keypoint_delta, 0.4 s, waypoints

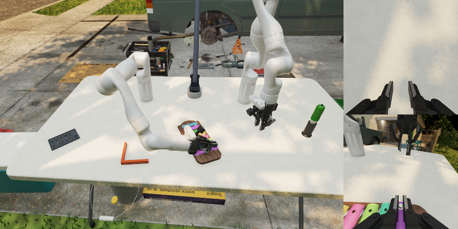R 174 740 686, 89 35 27, 32 -8 -94, 8. L 415 679 755, 0 100 0, -33 0 95, 30. Camera 790, -2 62 78, 100 3 0

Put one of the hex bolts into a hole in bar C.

R501501501493504513503502485 L500500500
